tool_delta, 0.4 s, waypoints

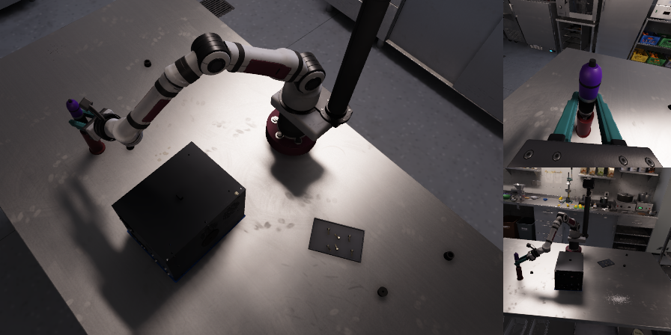R -440 922 652, -73 47 49, 56 0 83, 30. Camera 1078, 4 88 48, 100 -4 0

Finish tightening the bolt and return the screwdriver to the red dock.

R492499503500500500470
